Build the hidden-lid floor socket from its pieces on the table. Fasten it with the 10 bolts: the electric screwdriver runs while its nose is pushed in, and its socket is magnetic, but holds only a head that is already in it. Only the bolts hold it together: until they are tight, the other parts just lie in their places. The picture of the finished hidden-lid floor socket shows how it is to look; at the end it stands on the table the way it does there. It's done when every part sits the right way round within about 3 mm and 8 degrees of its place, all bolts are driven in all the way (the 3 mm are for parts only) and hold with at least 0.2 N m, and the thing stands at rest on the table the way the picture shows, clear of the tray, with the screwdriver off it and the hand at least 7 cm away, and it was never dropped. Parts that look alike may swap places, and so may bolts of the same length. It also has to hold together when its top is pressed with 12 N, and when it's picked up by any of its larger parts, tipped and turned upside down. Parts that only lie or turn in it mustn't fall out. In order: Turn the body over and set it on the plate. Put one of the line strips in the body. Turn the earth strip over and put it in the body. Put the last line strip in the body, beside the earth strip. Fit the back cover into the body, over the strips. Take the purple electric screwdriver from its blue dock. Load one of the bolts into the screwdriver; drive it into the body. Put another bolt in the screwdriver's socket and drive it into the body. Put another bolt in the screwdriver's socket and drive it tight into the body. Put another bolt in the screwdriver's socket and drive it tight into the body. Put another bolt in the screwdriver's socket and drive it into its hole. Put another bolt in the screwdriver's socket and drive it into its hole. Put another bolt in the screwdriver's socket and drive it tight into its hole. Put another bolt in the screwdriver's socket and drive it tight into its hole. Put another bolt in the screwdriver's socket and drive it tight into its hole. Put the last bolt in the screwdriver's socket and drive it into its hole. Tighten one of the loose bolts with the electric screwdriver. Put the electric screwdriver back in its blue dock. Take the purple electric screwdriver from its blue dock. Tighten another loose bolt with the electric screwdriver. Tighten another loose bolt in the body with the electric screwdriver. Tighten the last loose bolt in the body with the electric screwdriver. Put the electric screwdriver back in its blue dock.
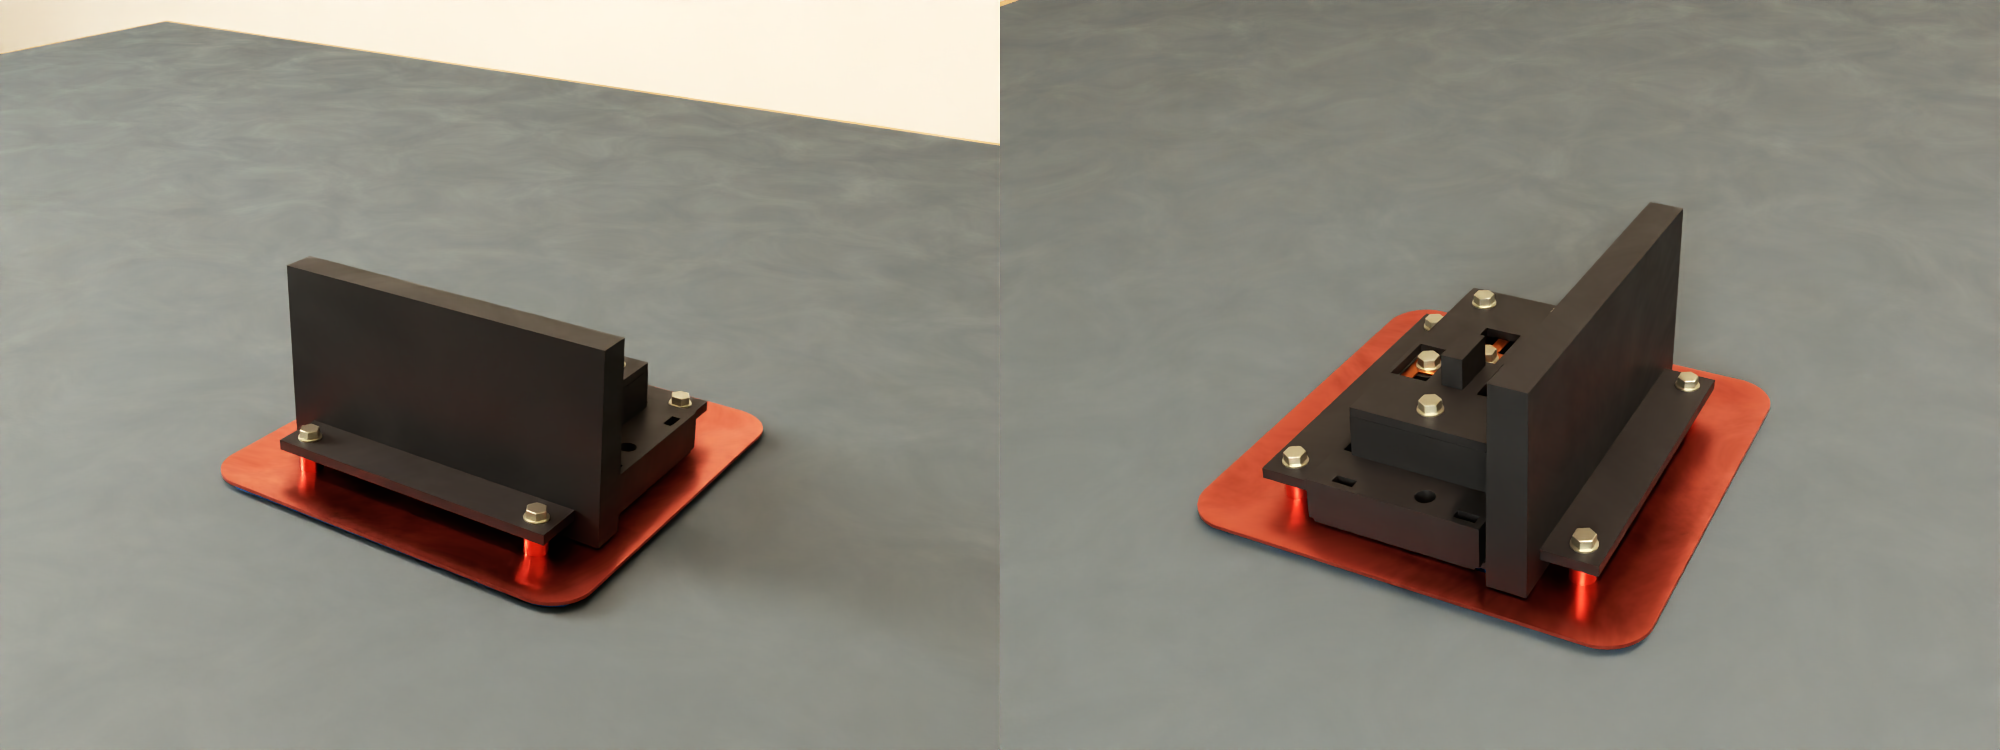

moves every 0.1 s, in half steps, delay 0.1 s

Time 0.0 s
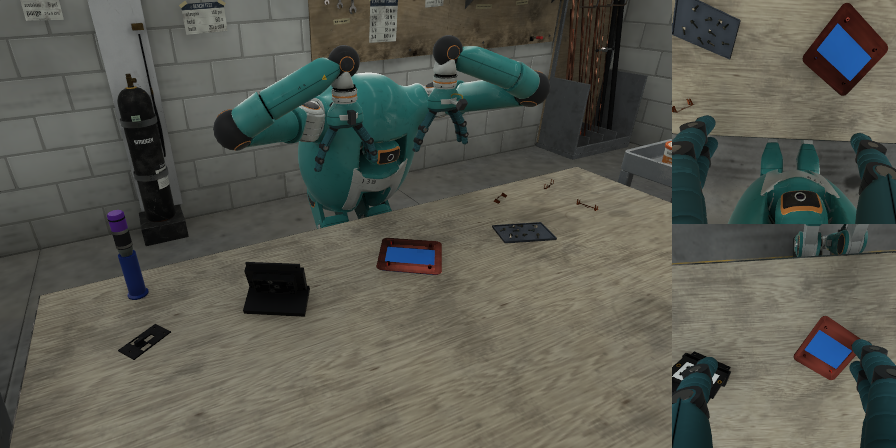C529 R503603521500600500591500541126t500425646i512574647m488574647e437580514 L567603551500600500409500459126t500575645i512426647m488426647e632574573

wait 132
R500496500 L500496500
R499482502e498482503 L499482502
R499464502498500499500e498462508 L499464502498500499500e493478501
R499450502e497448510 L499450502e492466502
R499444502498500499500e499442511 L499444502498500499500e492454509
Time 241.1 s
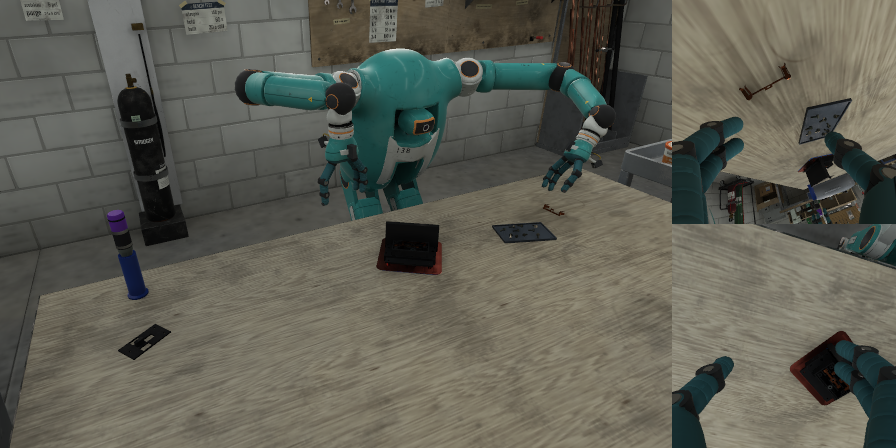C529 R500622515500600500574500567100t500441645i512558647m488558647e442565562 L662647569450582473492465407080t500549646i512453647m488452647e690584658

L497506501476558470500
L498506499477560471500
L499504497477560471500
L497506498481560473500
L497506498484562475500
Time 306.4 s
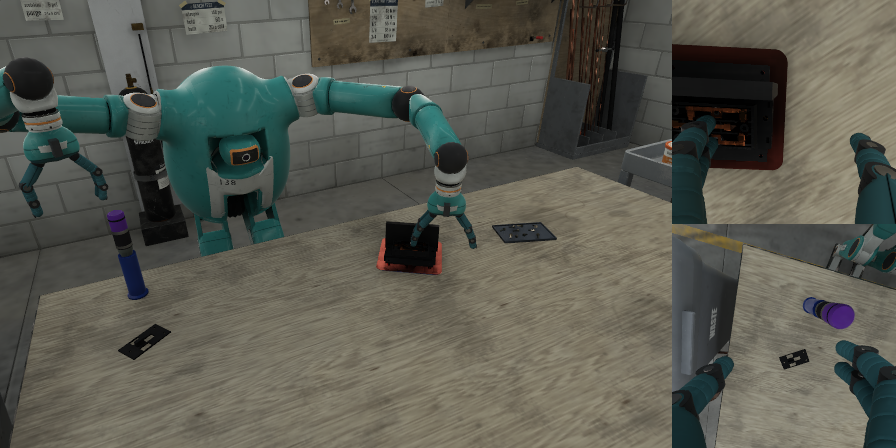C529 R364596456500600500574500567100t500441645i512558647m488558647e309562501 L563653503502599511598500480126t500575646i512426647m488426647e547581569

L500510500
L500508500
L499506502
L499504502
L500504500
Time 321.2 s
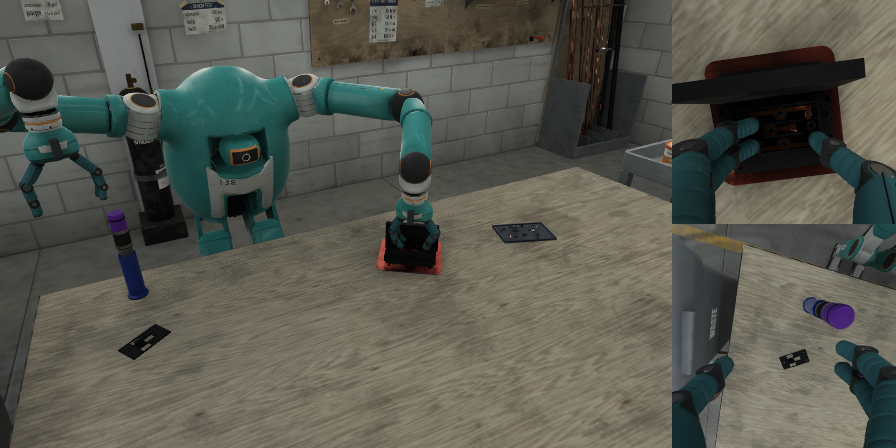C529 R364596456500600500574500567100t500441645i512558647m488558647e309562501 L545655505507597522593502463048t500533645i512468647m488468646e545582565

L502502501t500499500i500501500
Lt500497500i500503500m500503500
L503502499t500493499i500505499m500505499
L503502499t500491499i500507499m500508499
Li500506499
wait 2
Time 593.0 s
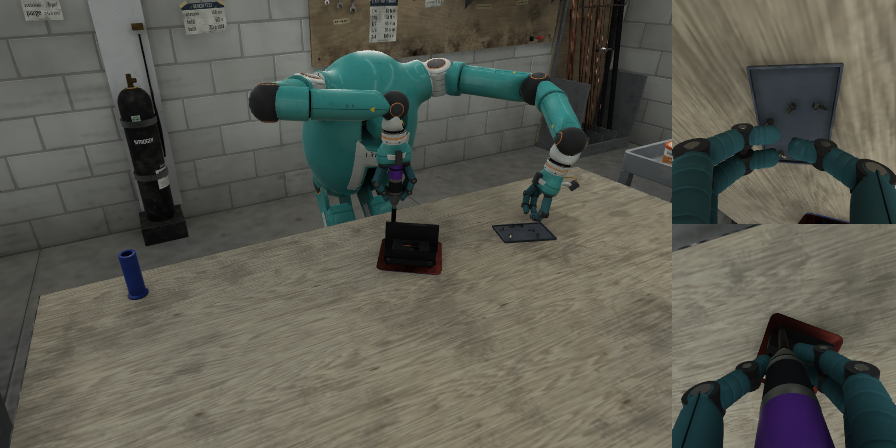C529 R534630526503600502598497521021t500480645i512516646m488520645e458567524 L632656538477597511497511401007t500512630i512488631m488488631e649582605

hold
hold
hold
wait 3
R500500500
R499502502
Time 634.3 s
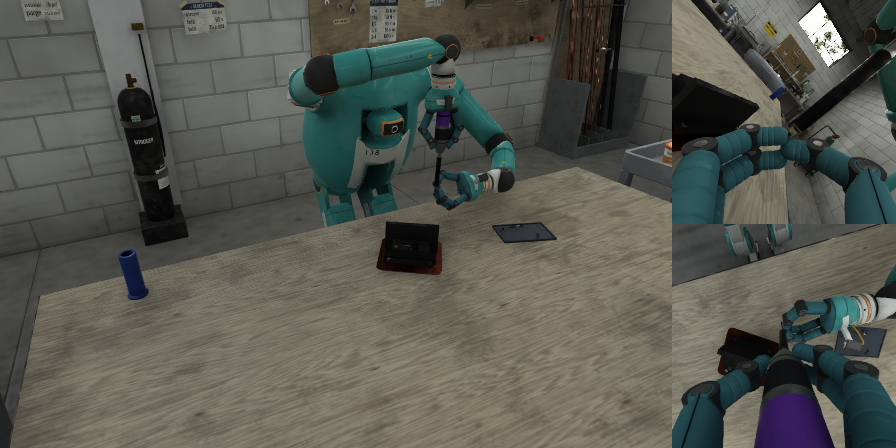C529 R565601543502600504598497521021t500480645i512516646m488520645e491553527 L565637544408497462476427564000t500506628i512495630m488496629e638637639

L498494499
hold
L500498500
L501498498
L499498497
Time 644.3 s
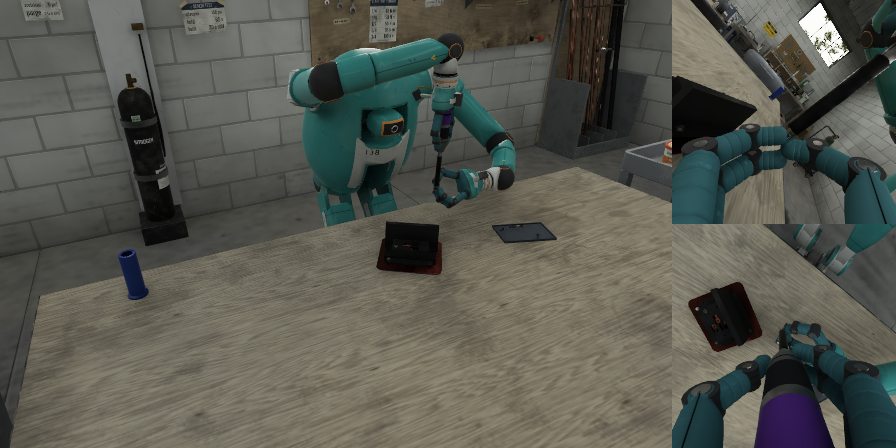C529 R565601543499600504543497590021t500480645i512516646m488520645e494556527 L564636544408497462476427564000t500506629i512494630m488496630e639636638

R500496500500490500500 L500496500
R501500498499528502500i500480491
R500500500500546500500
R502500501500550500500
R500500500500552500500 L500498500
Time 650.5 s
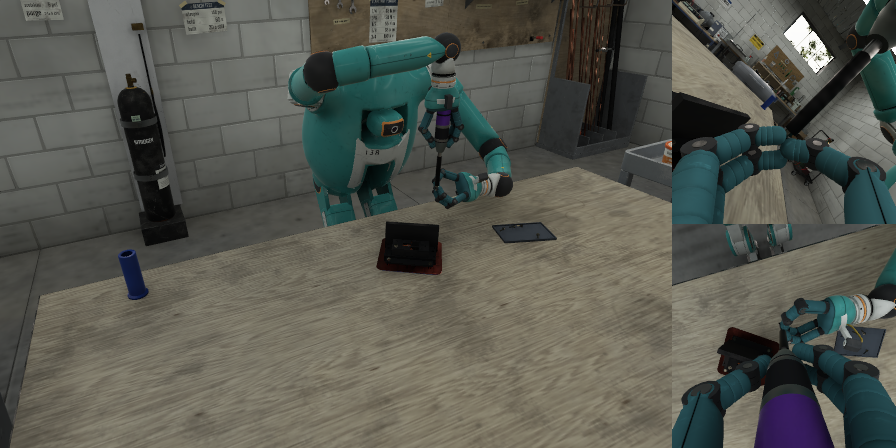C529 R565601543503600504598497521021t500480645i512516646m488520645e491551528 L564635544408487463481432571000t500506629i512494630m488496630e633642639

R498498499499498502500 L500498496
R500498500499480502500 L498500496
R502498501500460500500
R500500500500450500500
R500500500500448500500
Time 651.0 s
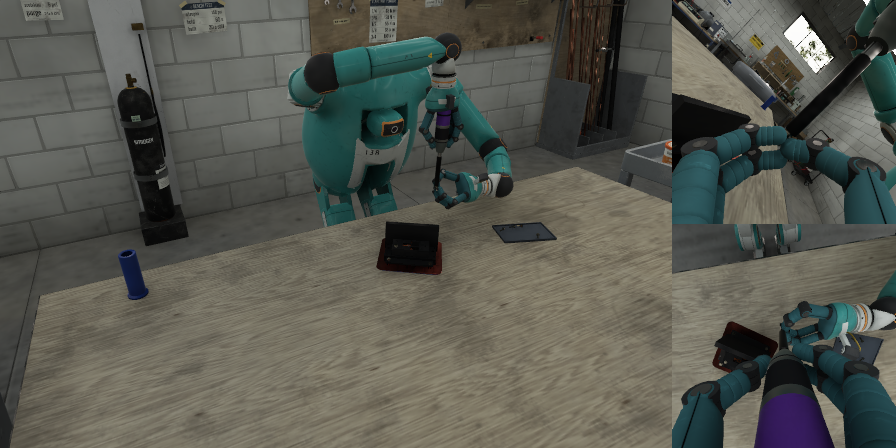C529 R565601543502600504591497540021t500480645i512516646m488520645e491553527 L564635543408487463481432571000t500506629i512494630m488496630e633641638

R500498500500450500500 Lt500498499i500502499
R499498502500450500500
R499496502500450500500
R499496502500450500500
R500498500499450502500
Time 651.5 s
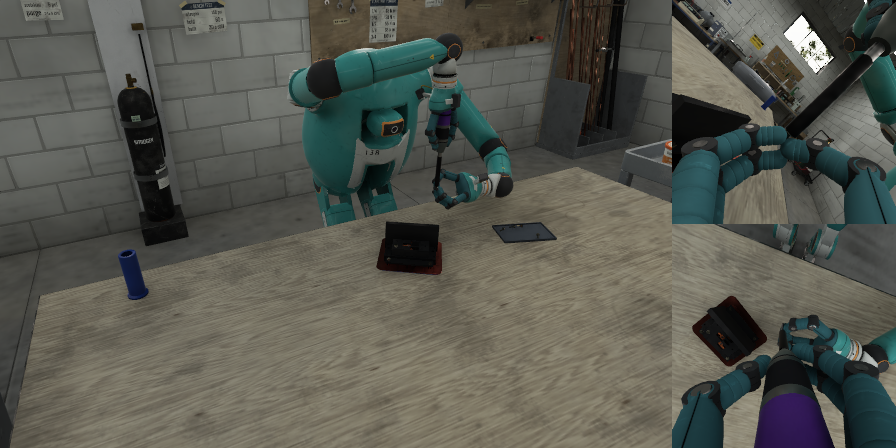C529 R565601543500600504566497575021t500480645i512516646m488520645e493555527 L564635543408487463481432571000t500506629i512494630m488496630e633641638

R500498500501450503500
R500498500502452501500
R499498502500458500500e502500501 L500500500
R499498502500492500500 L499498502
R499498502500530500500
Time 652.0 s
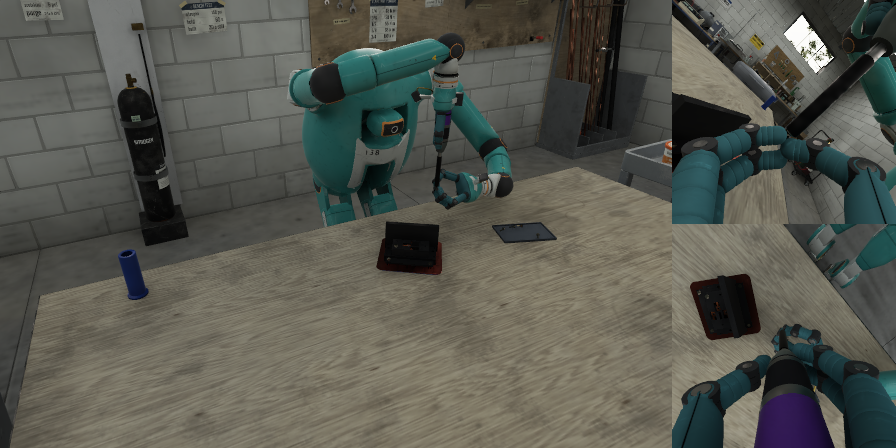C529 R565601543498600503525497597021t500480645i512516646m488520645e494557527 L564635543408487463481432571000t500506629i512494630m488496630e633641638

R499500502501548503500
R499498502501552503500
R500498500500550500500
R498498499500550500500e490488501
R498498499502550501500
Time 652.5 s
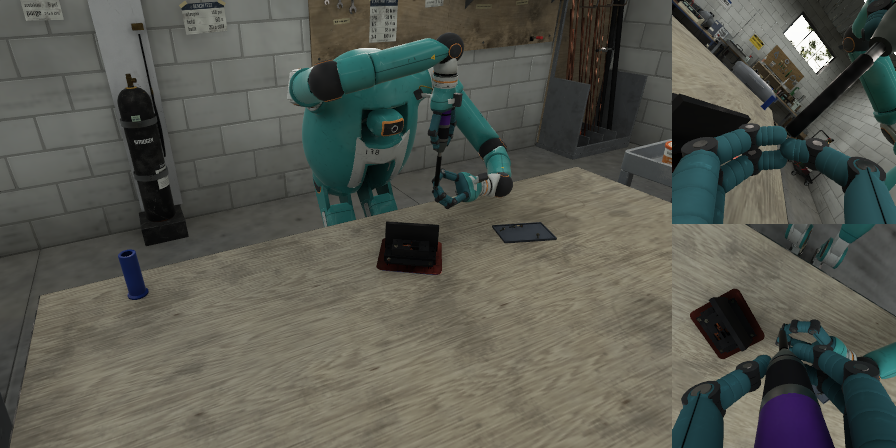C529 R565601543500600504561497579021t500480645i512516646m488520645e493556527 L564635544408487463481432571000t500506629i512494630m488496630e633641639

R497498501502550501500
R499500502500550500500
R501498503500548500500
R501498503502550501500e496486502
R502498501502546501500
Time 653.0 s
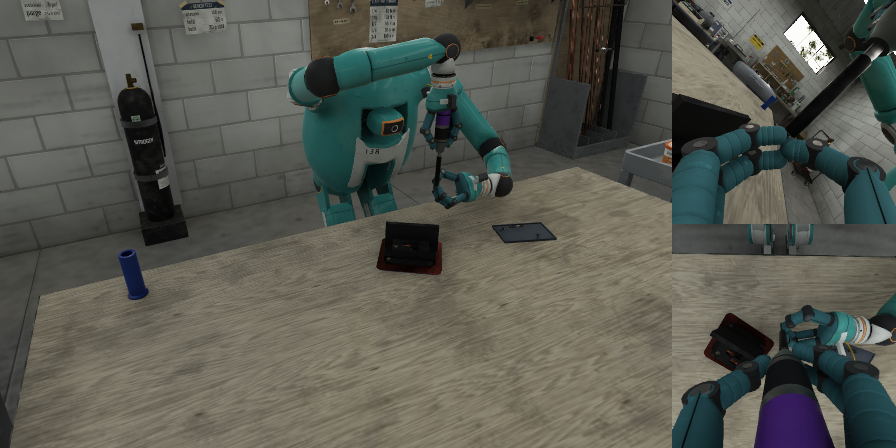C529 R565601543502600504591497542021t500480645i512516646m488520645e491554527 L564635544408487463481432571000t500506629i512494630m488496630e633641639

R500498500500528500500
R499496502500510500500 Li500503499
L500500500
R500498500
hold
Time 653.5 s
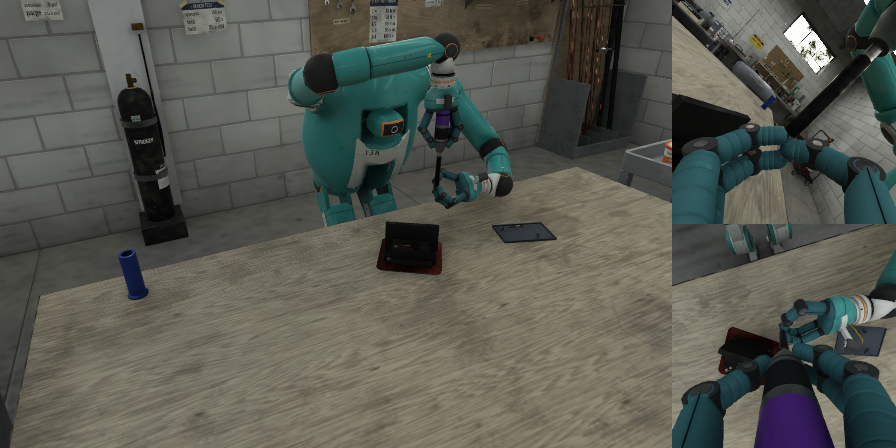C529 R565601543503600503598497520021t500480645i512516646m488520645e491552527 L564635544408487463481432571000t500506629i512494631m488496630e633641639

Li500502498
L500502500
L500504500
L501508503
L501510503
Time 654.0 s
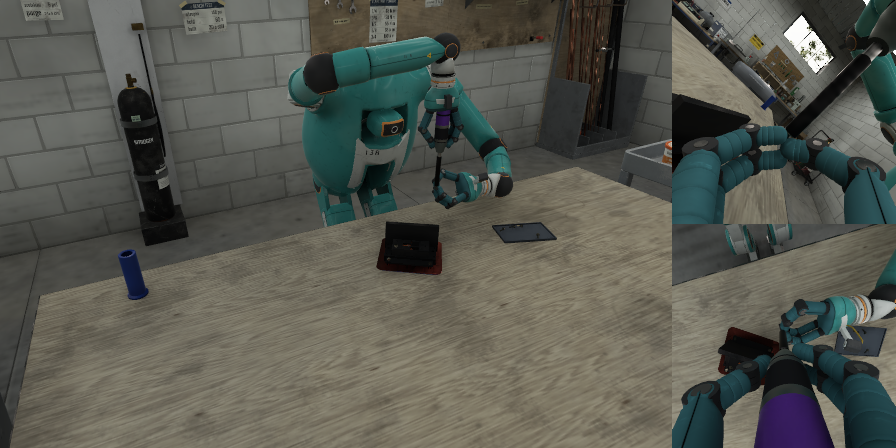C529 R565601543503600503598497521021t500480645i512516646m488520645e491552527 L564635544408487463481432571000t500506629i512494630m488496630e633642639

L500512500
L500512500
L502510501
L507508504i500501500m500502500
L517504507
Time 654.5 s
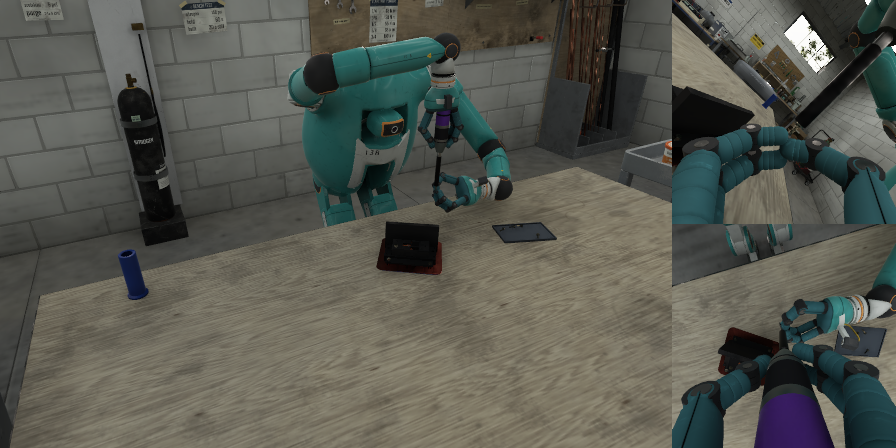C529 R565601543502600504598497521021t500480645i512516646m488520645e491552527 L564638544408487463481432571000t500505629i512495629m488496630e632643639

L518502508
hold
Lt500498499
hold
hold
Li500502499
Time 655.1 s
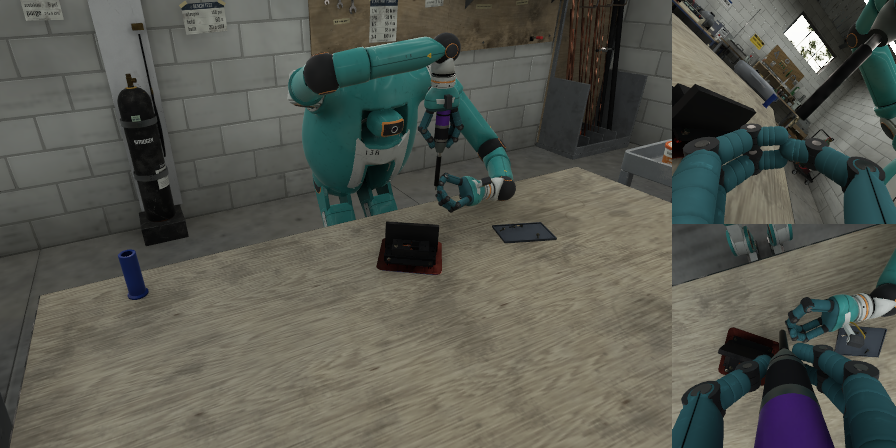C529 R565601543502600504598497521021t500480645i512516646m488520645e491552527 L567639545408487463481432571000t500505629i512496630m488496630e633642641

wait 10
L502500501
R499496497 L510500503t500500499i500499500m500499500
R498494492 L519500506t500503500i500497500m500497500
R493500475 L534504512505500498500t500507501i500493501m500493501
R485508457 L545508518514500499500t500507501e530474519
R479518440 L550506517529502498500
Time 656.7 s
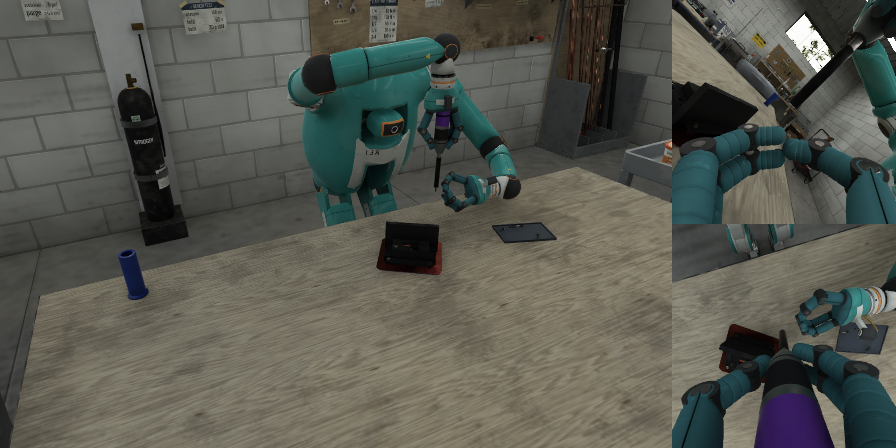C529 R564601539502600504598497521021t500480645i512516646m488520645e490552527 L573639547408488462481430569000t500509629i512492630m488492631e635641643

R475526426 L549504511544502495500
R471532417 L540504502559498494500
R469532413 L531504494568496493500
R471534417 L528504491573492493500
R474536423 L530504492573488493500
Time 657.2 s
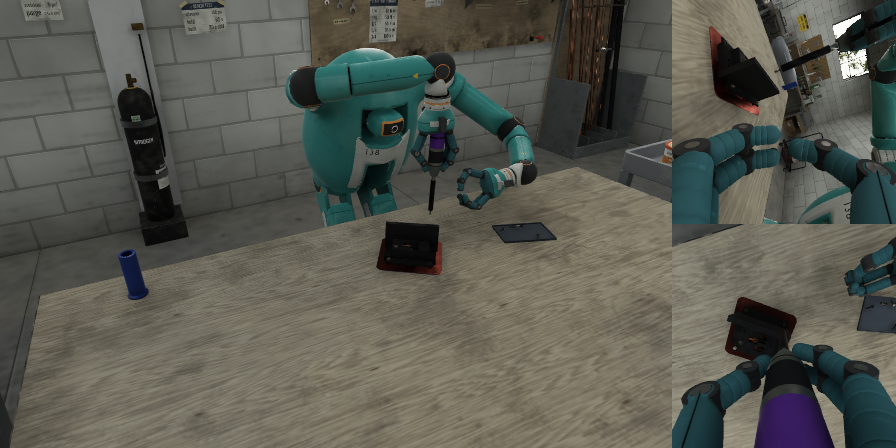C529 R557609518502600504598497521021t500480645i512516646m488520645e482559524 L584641548409512461477406526007t500513630i512489631m488489631e649626645

R481538441e489518496 L530504492570484494500
R487540458 L528504491568480493500
R494536478 L527506492568476493500
R497528494 L528506491567474492500
R500514500 L527506488565470491500
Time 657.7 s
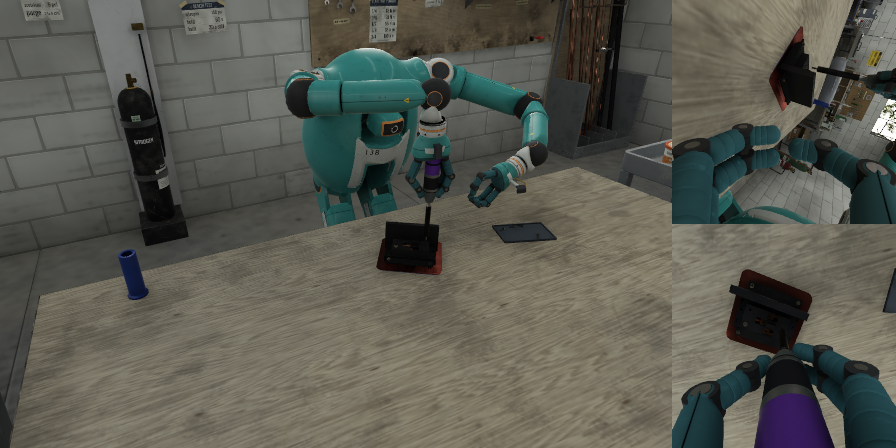C529 R553620506502600504598497521020t500480645i512516646m488520645e479565523 L593644546418545464474416453007t500513630i512489631m488489631e659600637

R500506500 L528506486564466488500
L526506487561462489500
L526504487560458488500
L527504488558454487500
L528504491554452487500e492444466
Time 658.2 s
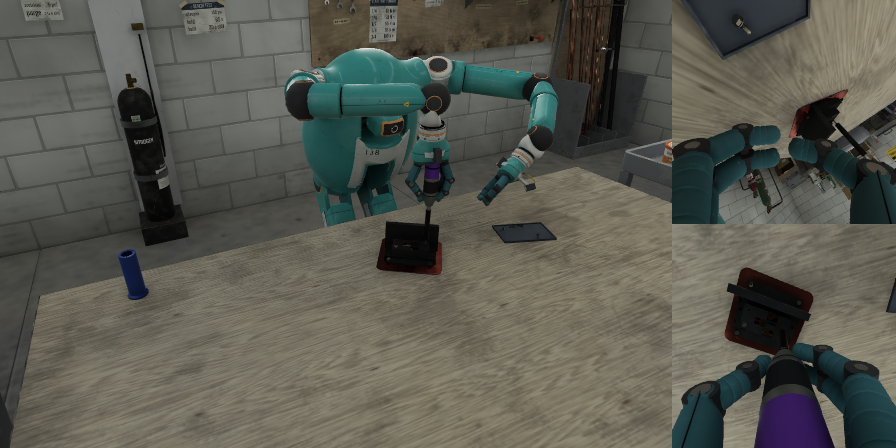C529 R553622506502600504598497521020t500480645i512516646m488520645e479566523 L600646543434570471491454411007t500513630i512489631m488489631e659586630

L526504491550450485500
L525504489547448483500
L525504489544444483500
L526504491540442481500
L523506492537440479500
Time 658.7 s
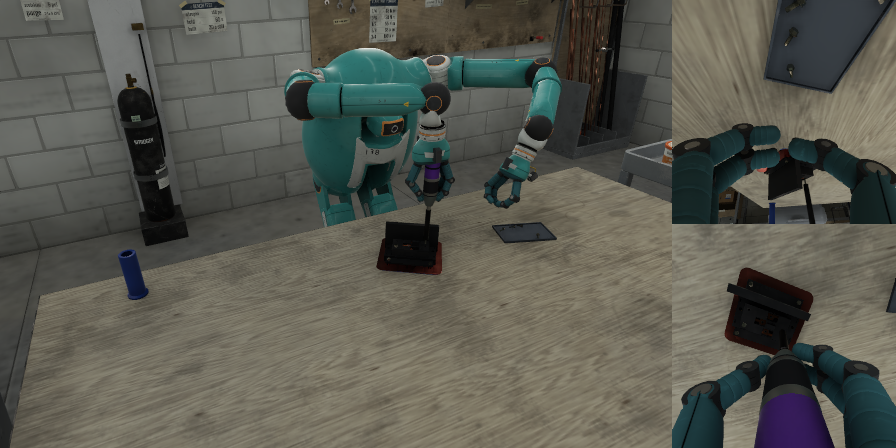C529 R553622506502600504598497521020t500480645i512516646m488520645e479566523 L608648540458589480536496407007t500513630i512489631m488489631e656574620

L521510491535440479500
L517516491530446480500
L511522493521456484500
L504526498513472489500
L500524500507484492500
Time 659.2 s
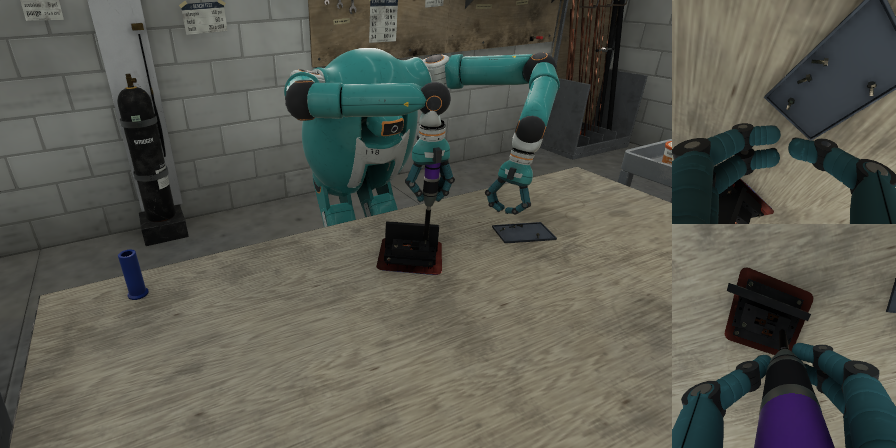C529 R553622506502600504598497521020t500480645i512516646m488520645e479566523 L613652538481598491575508434007t500513630i512489631m488489631e650568609

L497516501
L499508502500498500500
hold
L500500500500500500500
hold
hold
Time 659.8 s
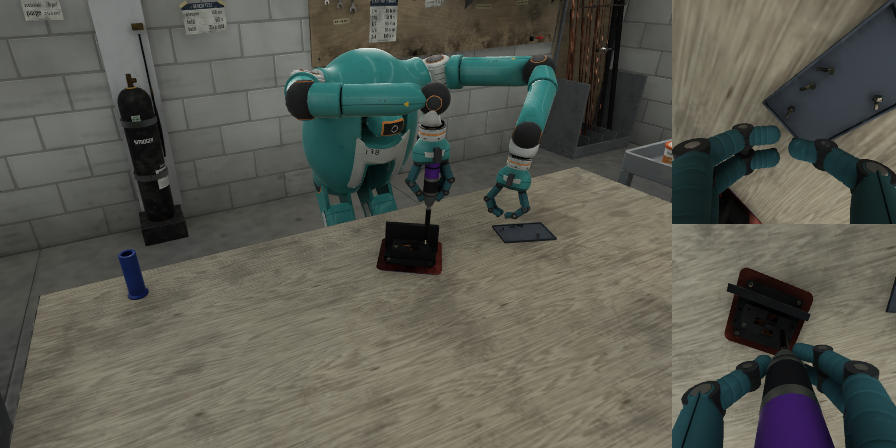C529 R553621506502600504598497521020t500480645i512516646m488520645e479566523 L613656539484598492578508438007t500513630i512489631m488489631e649569607

hold
hold
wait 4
R499500502
R499502502
R497504501
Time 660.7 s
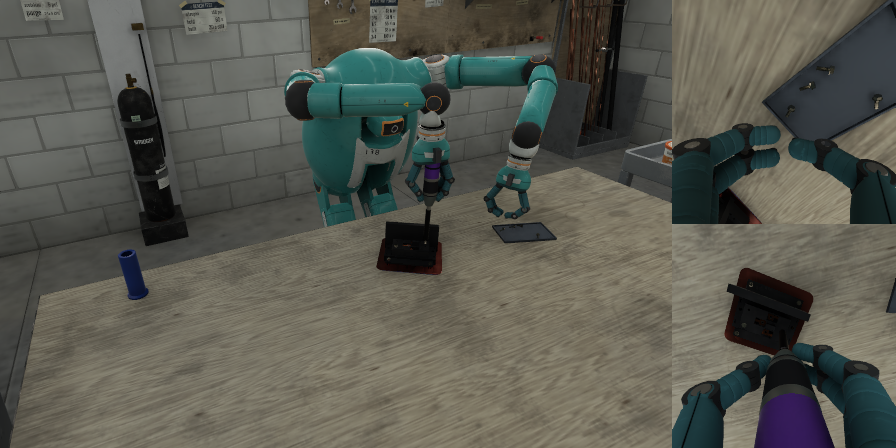C529 R553622506502600504598497521020t500480645i512516646m488520645e479566523 L613655538484598492578508438007t500513630i512489631m488489631e649569607

R499506502
R500506500
R500504500
R500504500
R499504502
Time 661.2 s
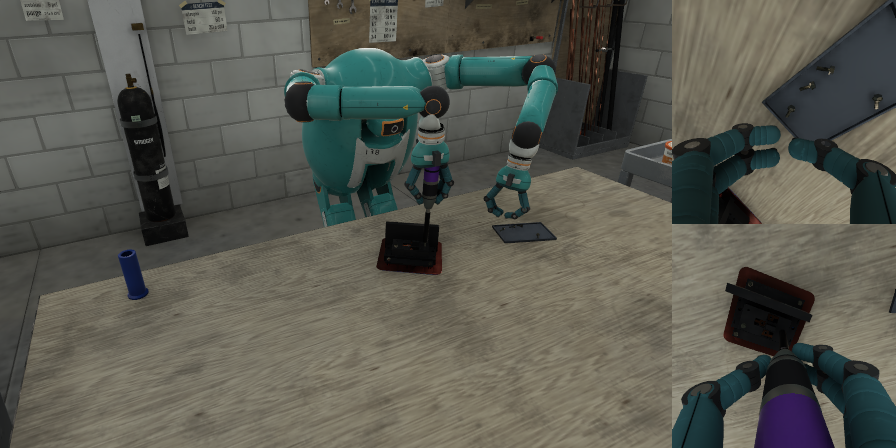C529 R552624506502600504598497521020t500480645i512516646m488520645e479567523 L613655538484598492578508438007t500513630i512489631m488489631e649569607

R499506502
R500506500
R500504500
R500502500
R500498500
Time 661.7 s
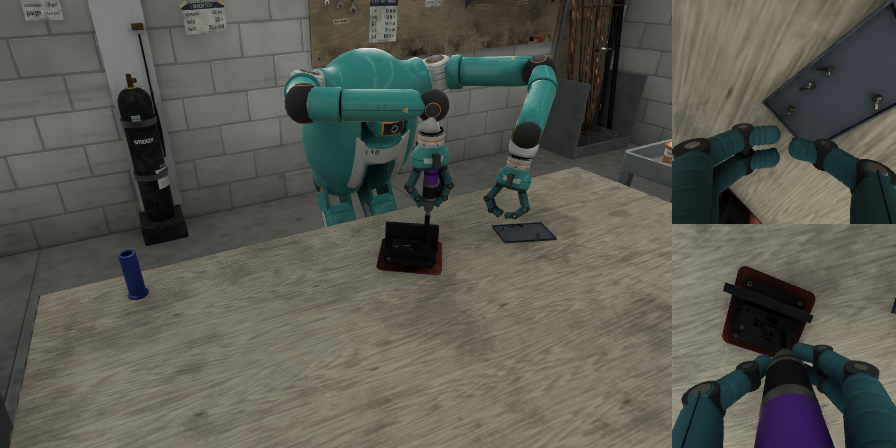C529 R552625506502600504598497521020t500480645i512516646m488520645e479568523 L613655539484598492578508438007t500513630i512489631m488489631e649569607

hold
hold
hold
hold
hold
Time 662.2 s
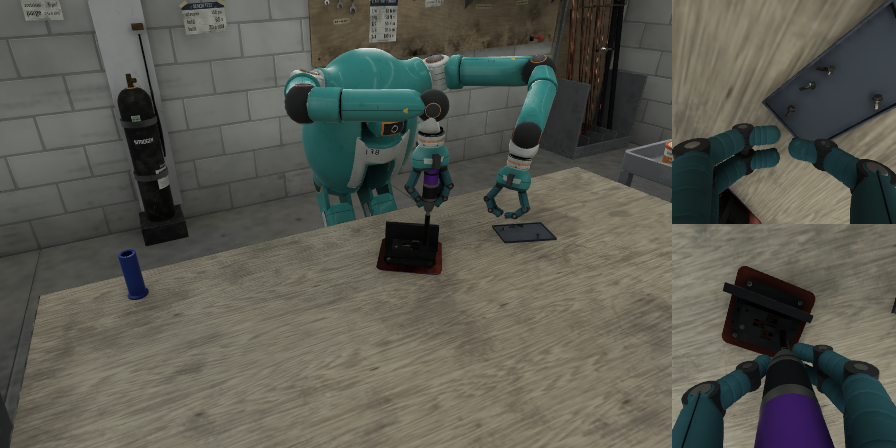C529 R552625506502600504598497521021t500480645i512516646m488520645e479568523 L613655538484598492578508438007t500513630i512489631m488489631e649569607

hold
hold
hold
hold
hold
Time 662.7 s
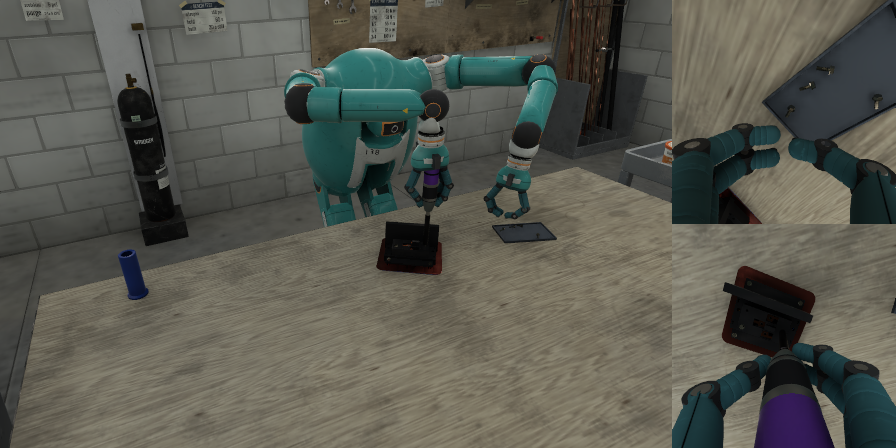C529 R552625506502600504598497521020t500480645i512516646m488520645e479568523 L613655538484598492578508438007t500513630i512489631m488489631e649569607

hold
hold
hold
hold
hold
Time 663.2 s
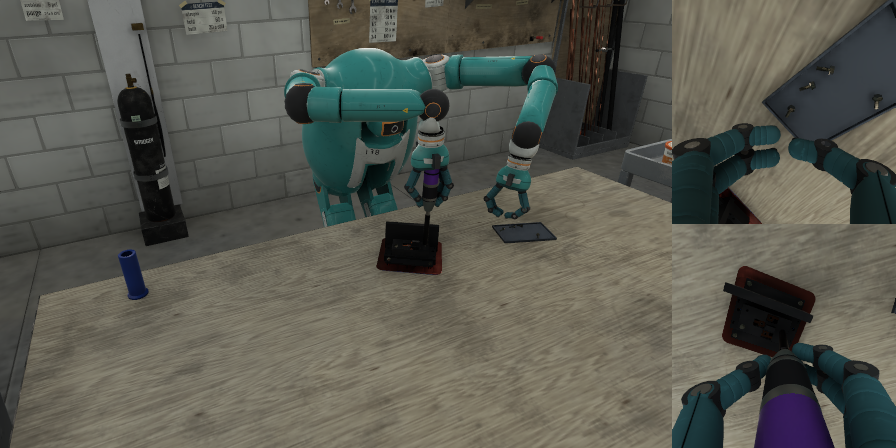C529 R552625506502600504598497521020t500480645i512516646m488520645e479568523 L613655538484598492578508438007t500513630i512489631m488489631e649569607

hold
hold
hold
hold
hold
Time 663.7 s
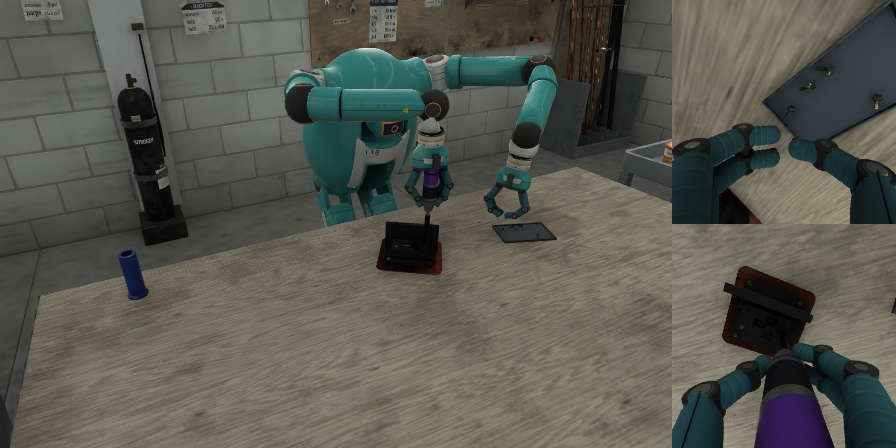C529 R552625506502600504598497521020t500480645i512516646m488520645e479568523 L613655539484598492578508438007t500513630i512489631m488489631e649569607

hold
hold
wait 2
R500502500
R500506500
R499508502
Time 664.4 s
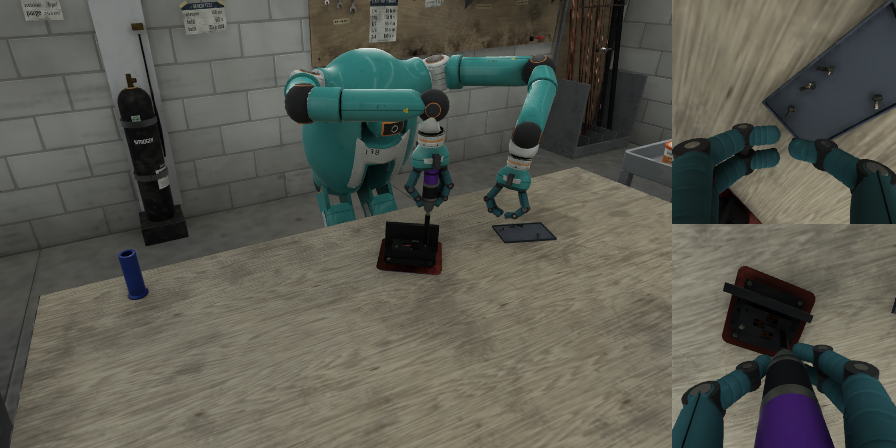C529 R552625506502600504598497521020t500480645i512516646m488520645e479568523 L613655539484598492578508438007t500513630i512489631m488489631e649569607

R499512502
R499512502
hold
R500508500
hold
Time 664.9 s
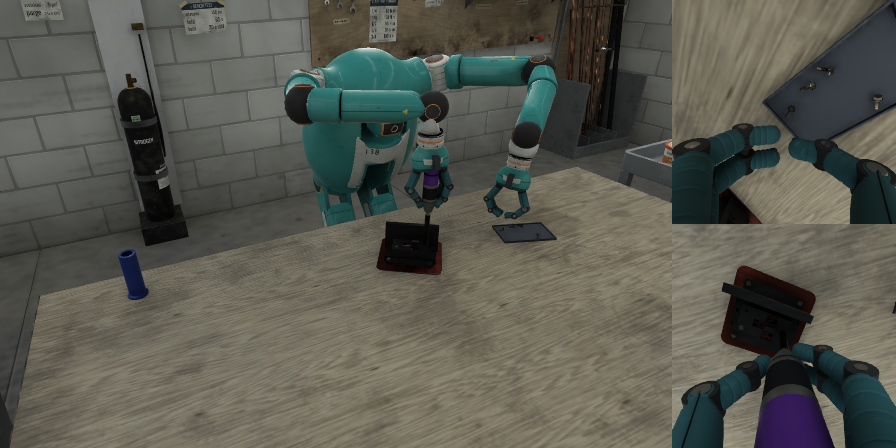C529 R552626506503600503598497521020t500480645i512516646m488520645e479568523 L612656539484598492578508438007t500513630i512489631m488489631e649569607

hold
R500510500
hold
hold
hold
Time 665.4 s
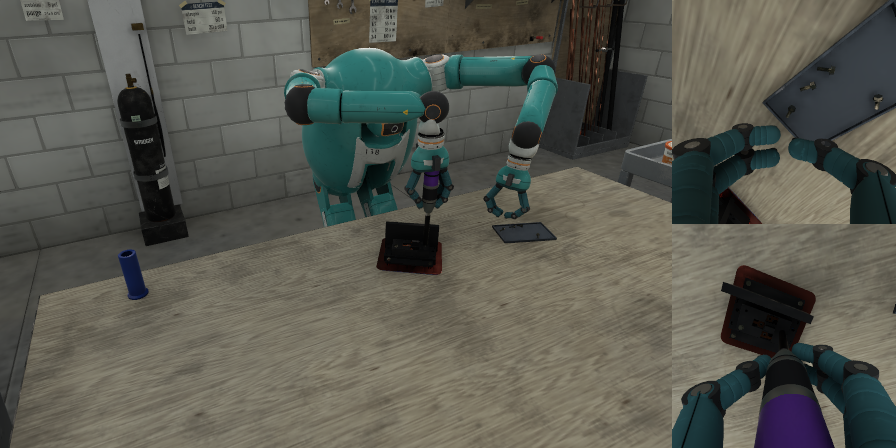C529 R553626506502600503598497521020t500480645i512516646m488520645e479569523 L612655539484598492578508438007t500513630i512489631m488489631e649569607

hold
R500502500
R500496500
R500496500
hold
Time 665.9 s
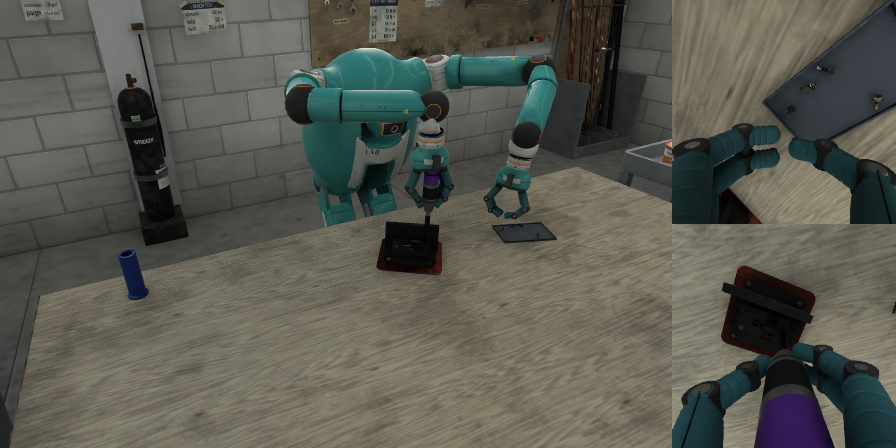C529 R553626506502600503598497521020t500480645i512516646m488520645e479568523 L612656539484598492578508438007t500513630i512489631m488489631e649569607

hold
hold
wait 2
L500506500499502502500
L500514500498502503500
L500526500497504505500
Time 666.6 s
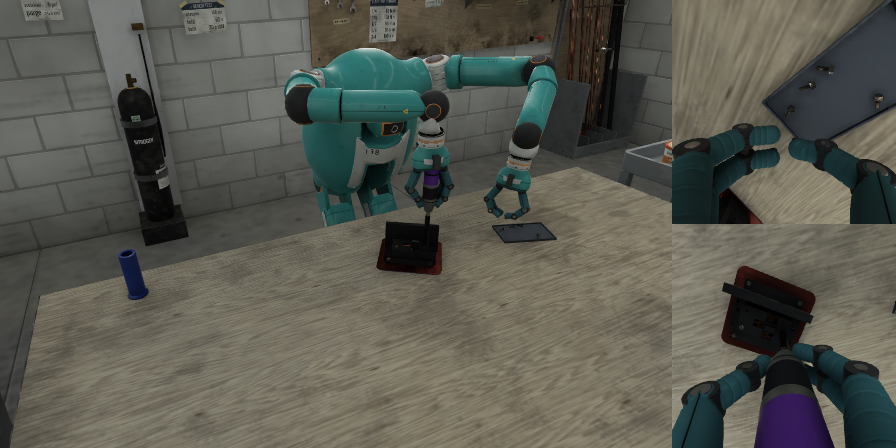C529 R553626506502600504598497521020t500480645i512516646m488520645e479568523 L612657538482598491578508437007t500513630i512489631m488489631e649570607

L500536500498508508500
L497538501497508510500
L497536501496506507500
L498528499497504505500
L498520499
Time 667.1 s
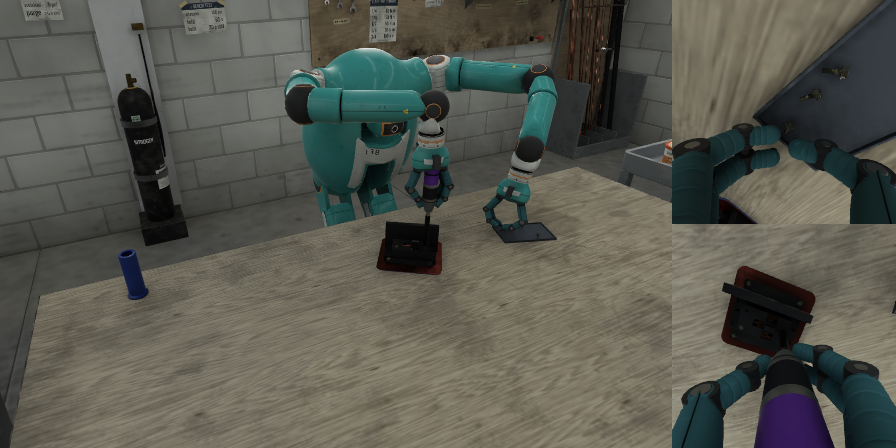C529 R553626506502600504598497521020t500480645i512516646m488520645e479568523 L612665538476597490573511433007t500513630i512489631m488489631e650576607

L500512500
hold
L502506501
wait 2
Lt500497500i500502501m500503499
Lt500494500i500504500m500506499
hold
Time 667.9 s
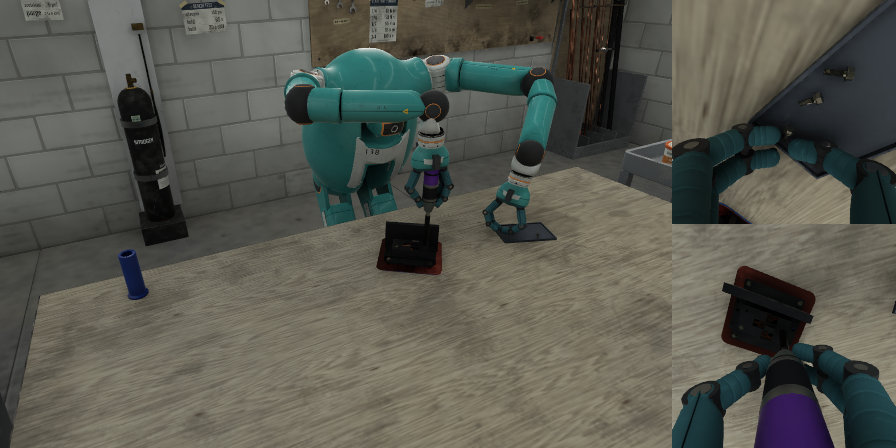C529 R553626506502600503598497521020t500480645i512516646m488520645e479568523 L612667538475596490573512433006t500512629i512489630m488489631e650578607

Lt500496500i500504501m500505500
Lt500497500i500503501
Lt500501500i500501501
Lt500499499m500501499
Lt500496497i500502499m500503498
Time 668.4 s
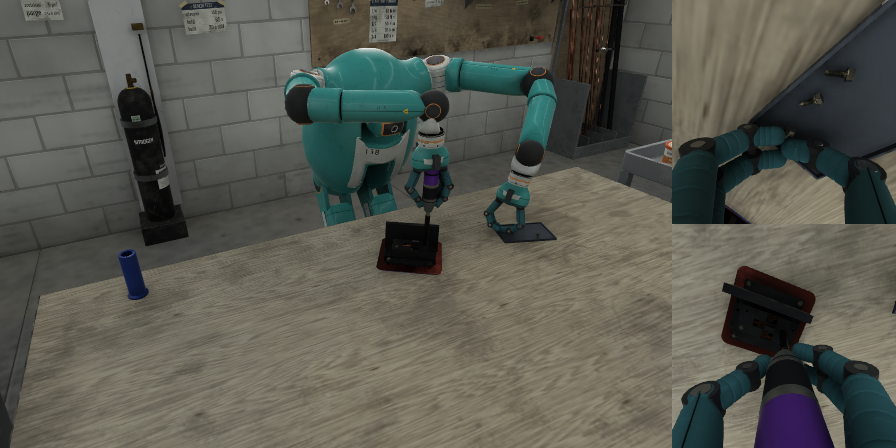C529 R553626506502600503598497521020t500480645i512516646m488520645e479568523 L612667538475596490573512433000t500506629i512493629m488495631e650578607

L502500501t500494495i500504498m500505496
L500494500t500495496m500504497
L500484500t500497499i500502500m500503499
L500472500t500499500i500501500m500501500
L500462500
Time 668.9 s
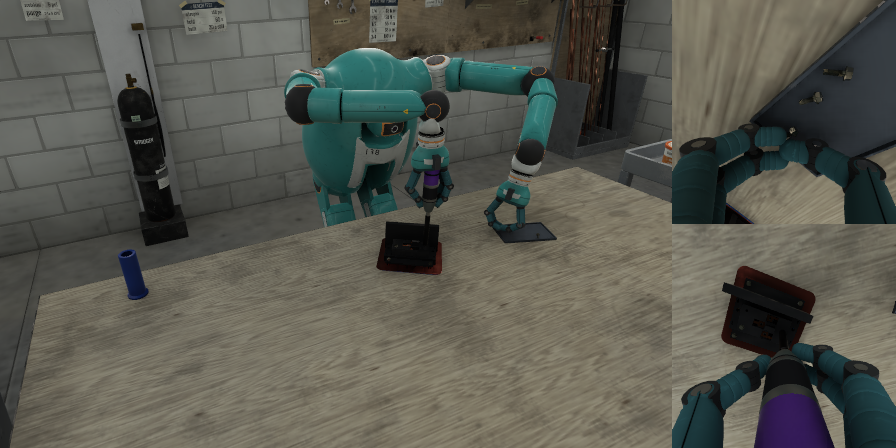C529 R553626506502600504598497521020t500480645i512516646m488520645e479568523 L612666538475596490573512433000t500505628i512494629m488497629e650578608

L501466503
L501476503
L500486500
hold
hold
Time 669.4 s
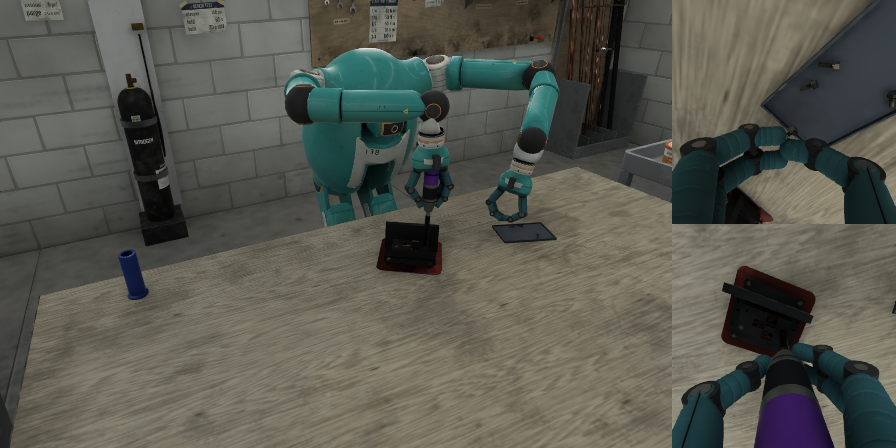C529 R553626506502600504598497521020t500480645i512516646m488520645e479568523 L612658538475596490573512433000t500505628i512494629m488497630e651574609

hold
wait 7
R500490500 L500492500500502500500
R502480501 L499482502497506501500
R504462509 L495476502490516506500
R507450520 L491474504485528510500
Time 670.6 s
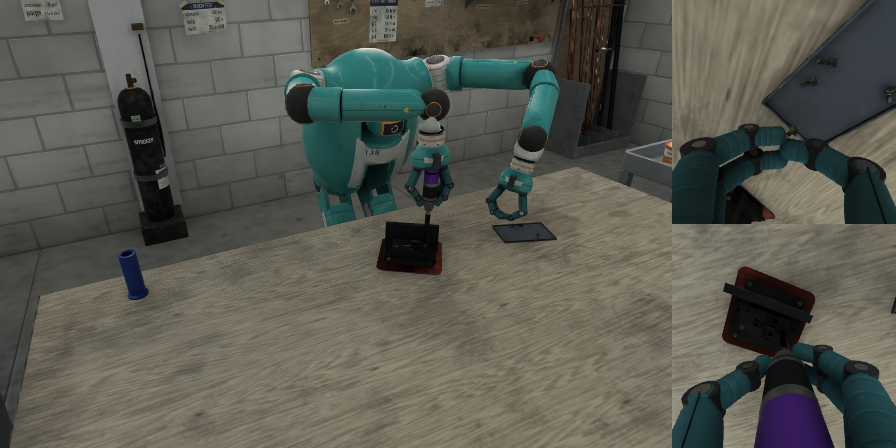C529 R553624506502600504598497521020t500480645i512516646m488520645e479567523 L612656538475596490571511431000t500505628i512494629m488497630e651573610

R512442536 L484478507477540512500
R517440551 L476482510470552517500
R522448567502500501500 L474488513464556519500
R526460577e519470506 L473490512461556517500
R527468582 L471492511457556515500e514526533
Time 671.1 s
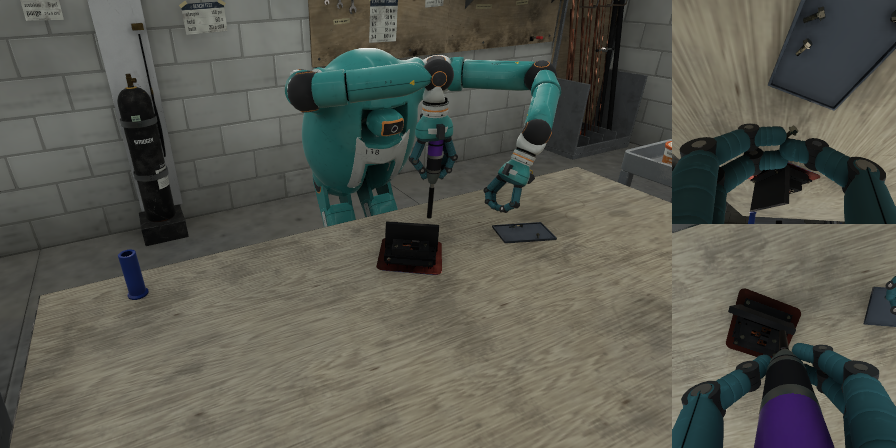C529 R557609520502600504598497521020t500480645i512516646m488520645e483559524 L606650540455587480533495406000t500505628i512494629m488497630e657578620

R528470585 L470490513453554515500
R526466579 L472482509448550514500
R520482571 L471496516449548513500
R516478548 L471486511446546511500
R511486529 L468486512442544509500
